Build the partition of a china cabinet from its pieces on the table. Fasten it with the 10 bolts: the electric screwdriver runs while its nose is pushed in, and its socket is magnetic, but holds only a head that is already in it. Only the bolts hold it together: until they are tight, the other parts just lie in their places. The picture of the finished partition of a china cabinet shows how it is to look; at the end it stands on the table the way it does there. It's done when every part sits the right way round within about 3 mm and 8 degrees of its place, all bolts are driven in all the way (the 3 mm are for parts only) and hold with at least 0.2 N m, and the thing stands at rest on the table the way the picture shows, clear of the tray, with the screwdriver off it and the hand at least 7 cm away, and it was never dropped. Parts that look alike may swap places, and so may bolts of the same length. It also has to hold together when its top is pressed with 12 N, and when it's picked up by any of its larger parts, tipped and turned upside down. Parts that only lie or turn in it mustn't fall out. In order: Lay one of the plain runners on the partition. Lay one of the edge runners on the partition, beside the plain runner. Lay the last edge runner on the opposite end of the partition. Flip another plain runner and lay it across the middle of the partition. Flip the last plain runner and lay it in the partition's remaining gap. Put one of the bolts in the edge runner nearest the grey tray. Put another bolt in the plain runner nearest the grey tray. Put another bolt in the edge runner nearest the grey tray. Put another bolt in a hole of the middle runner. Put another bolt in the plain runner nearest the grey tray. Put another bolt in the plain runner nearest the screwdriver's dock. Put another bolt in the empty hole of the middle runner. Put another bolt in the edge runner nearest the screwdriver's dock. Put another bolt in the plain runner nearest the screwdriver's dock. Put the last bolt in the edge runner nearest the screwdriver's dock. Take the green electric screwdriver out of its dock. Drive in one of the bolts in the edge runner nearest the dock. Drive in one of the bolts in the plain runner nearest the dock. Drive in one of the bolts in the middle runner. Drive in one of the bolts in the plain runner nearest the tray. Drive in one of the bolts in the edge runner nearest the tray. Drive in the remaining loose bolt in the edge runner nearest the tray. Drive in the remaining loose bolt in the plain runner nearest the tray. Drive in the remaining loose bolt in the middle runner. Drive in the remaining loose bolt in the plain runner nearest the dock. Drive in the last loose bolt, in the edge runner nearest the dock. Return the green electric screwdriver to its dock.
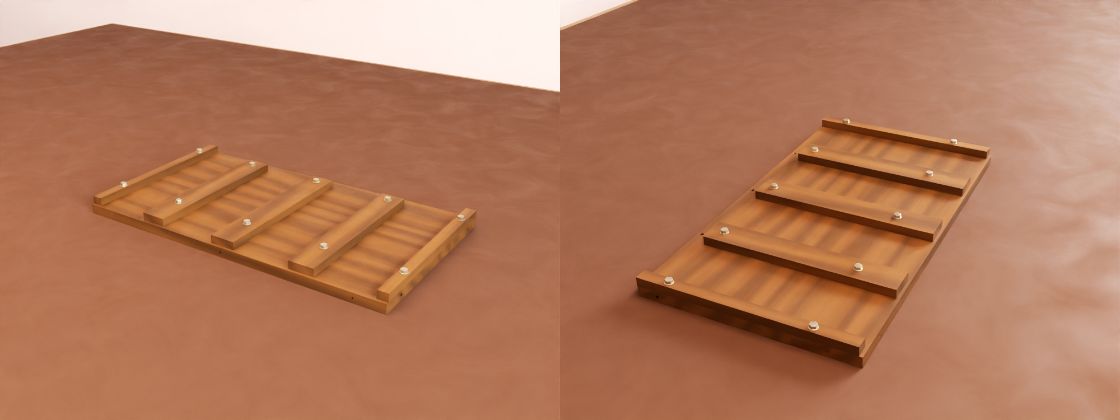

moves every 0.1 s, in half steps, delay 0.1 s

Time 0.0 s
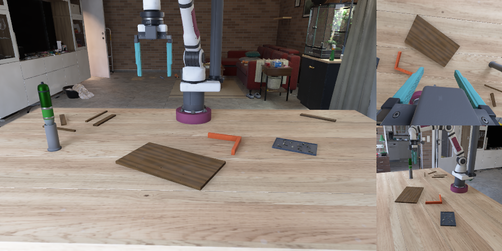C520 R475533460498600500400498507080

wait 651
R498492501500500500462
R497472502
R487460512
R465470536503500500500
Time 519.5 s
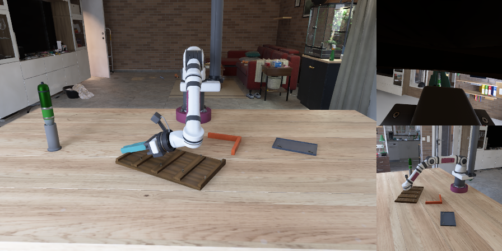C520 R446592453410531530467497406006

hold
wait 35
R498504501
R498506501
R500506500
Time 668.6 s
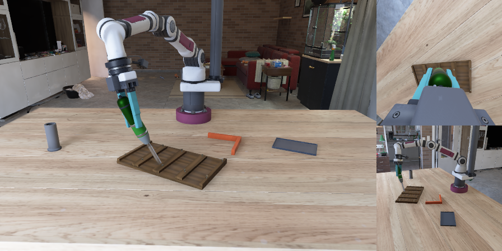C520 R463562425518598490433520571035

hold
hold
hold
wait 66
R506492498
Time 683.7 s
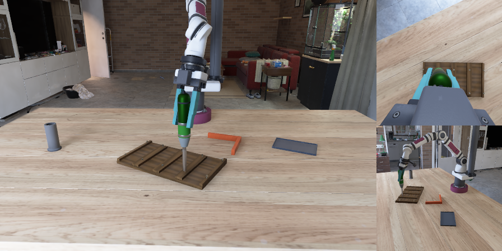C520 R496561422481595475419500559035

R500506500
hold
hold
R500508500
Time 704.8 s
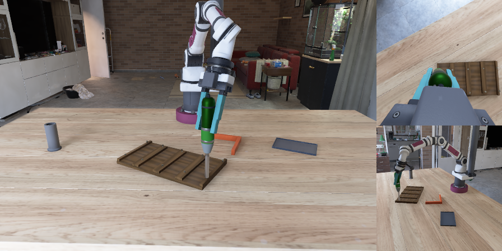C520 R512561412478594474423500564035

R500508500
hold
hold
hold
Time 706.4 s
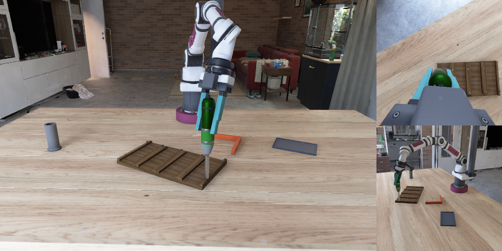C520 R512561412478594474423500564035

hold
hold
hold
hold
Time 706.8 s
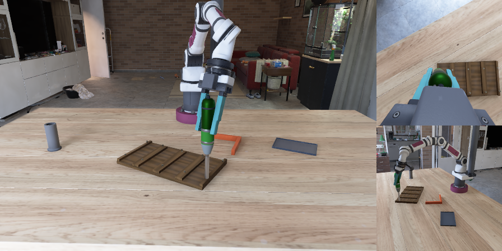C520 R512562412478594474423500564035

hold
hold
hold
R500506500
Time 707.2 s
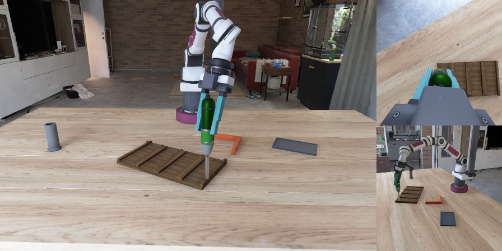C520 R512562412478594474423500564035

hold
hold
hold
hold
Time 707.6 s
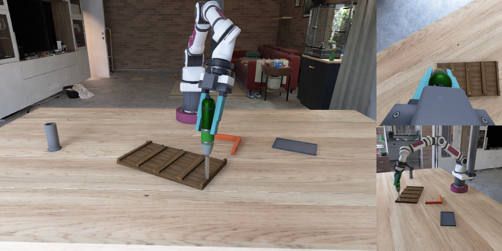C520 R512562412478594474423500564035

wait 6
R500504500
R500500500
R500498500
R501498502
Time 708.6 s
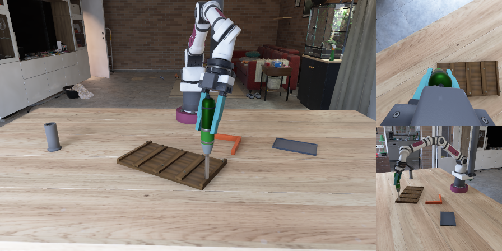C520 R512561412478594474423500564035

R506498508494500505500
R512500516487500510500
R516498521485500514500
R516500525484500515500
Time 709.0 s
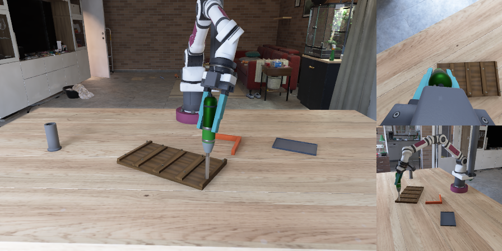C520 R513561414474591469423500564035

R519502528484502515500
R520504530484502515500
R522504529485500514500
R522504529487500512500
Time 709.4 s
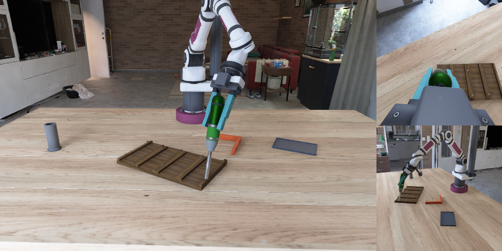C520 R517561419463580454423501564035

R520506527487502512500
R518504524487502512500
R509498516493502508500
R501490504
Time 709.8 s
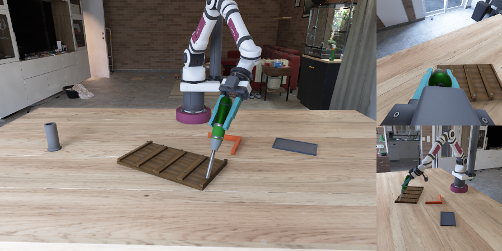C520 R521563424455569443423502563035

R494486492503500498500
R490488487505500496500
R496492491
hold
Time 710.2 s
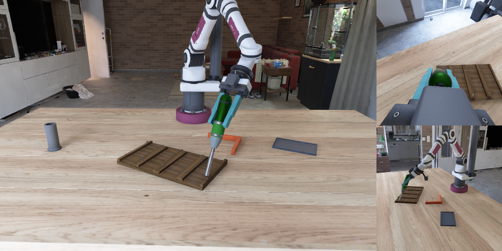C520 R521561424455570445423501564035

hold
hold
hold
hold
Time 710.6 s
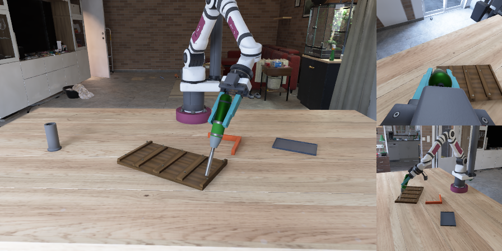C520 R520561423456571445423501564035

hold
hold
hold
hold
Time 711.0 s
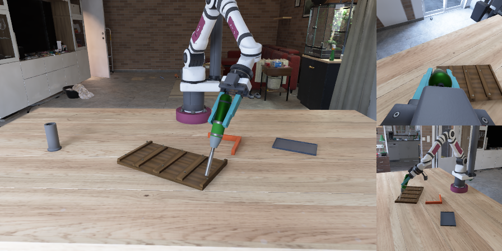C520 R520561423456571445423501564035

hold
hold
hold
hold
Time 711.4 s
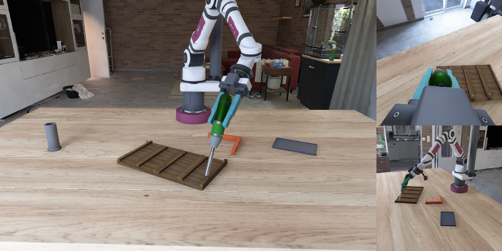C520 R520561423456571445423501564035

hold
hold
hold
hold
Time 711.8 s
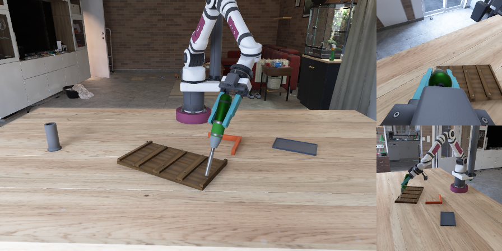C520 R520561423456571445423501564035

hold
hold
hold
hold
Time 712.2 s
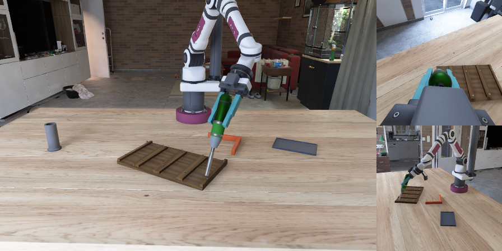C520 R520561423456571445423501564035

hold
hold
hold
hold
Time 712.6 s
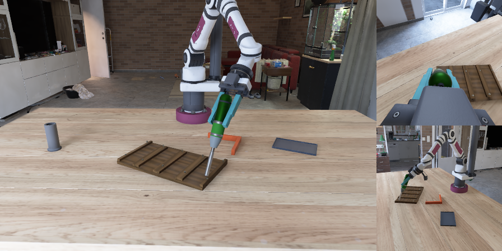C520 R520561423456571445423501564035

hold
hold
hold
hold
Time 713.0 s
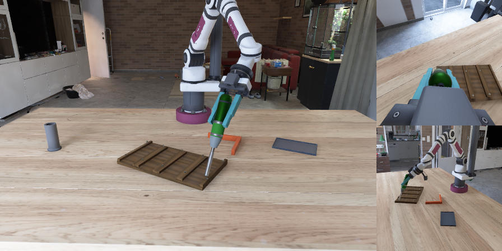C520 R520561423456571445423501564035

hold
hold
hold
hold
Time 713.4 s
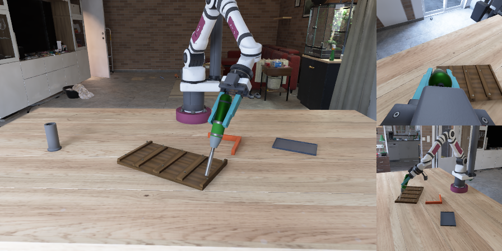C520 R520561423456571445423501564035

hold
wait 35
R501496502
R505484506503500498500
R511474514509502496500
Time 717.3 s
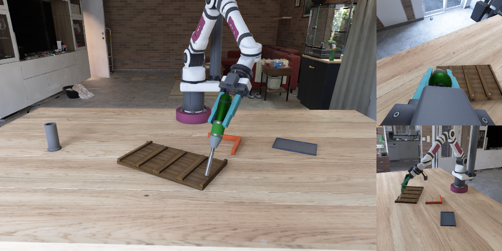C520 R520560423456571445423501564035

R518474524514504492500
R522476529520504487500
R518480531522504483500
R514484529523504480500
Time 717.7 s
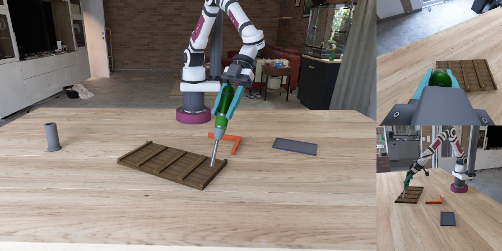C520 R524556428459579454424499565035

R507492522521504482500
R503496518517502482500
R498502514514502485500
R498506511510502487500
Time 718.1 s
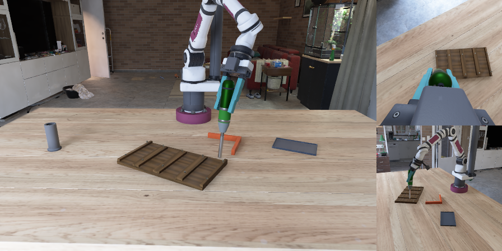C520 R525554433470590468426499567035

R499514508507502492500
R499516506
R500510503502500499500
hold
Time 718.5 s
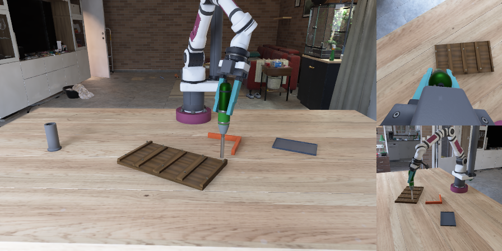C520 R525556435475593473426500568035

hold
hold
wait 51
R502500503
R508504507
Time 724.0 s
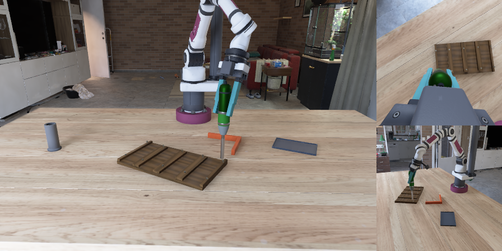C520 R525557435475593474426500568035

R506508505
R502510503
R501508502
R500506500
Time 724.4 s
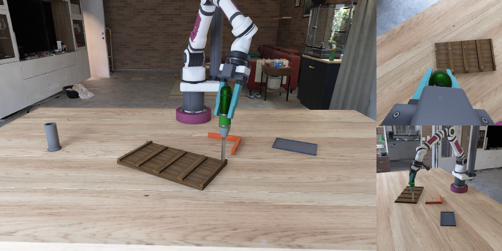C520 R526559436475593473426500568035

R500508500
R500508500
R500508500
hold
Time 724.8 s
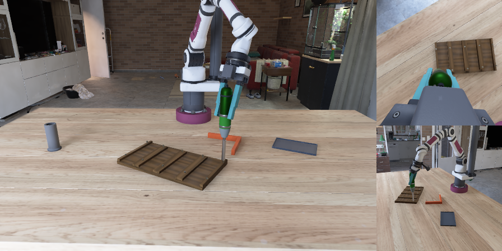C520 R526559436475593474426500568035

R498508501
hold
R500508500
hold
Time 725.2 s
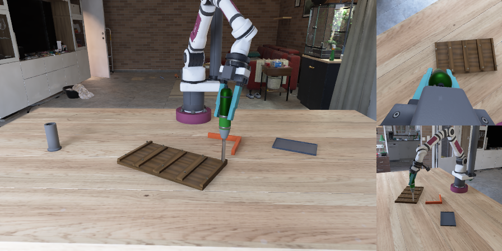C520 R526560436476593474426500568035

hold
hold
R498508501
hold
